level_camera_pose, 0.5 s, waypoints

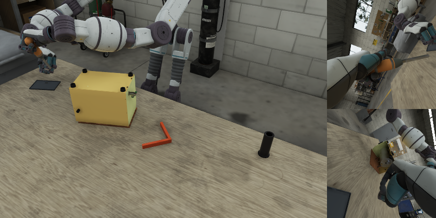R -620 734 1336, -2 82 -57, 88 -26 -39, 0, tips 24 49 133, 28 66 135, 9 54 85. L -600 530 1111, -61 73 -29, 72 37 -59, 0, tips 85 -117 98, 31 -39 87, 7 -40 73. Base. Camera 856, 0 58 81, 100 0 0
R345683584498582443588474461000t500500500i500500500m500500500 L350632528439573471572537441000t500500500i500500500m500500500 B500500500

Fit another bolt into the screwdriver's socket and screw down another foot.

R359672571508538408599485502000t501503499i500497499 L350632528439574472572537442000t498500501i500499494m500495497
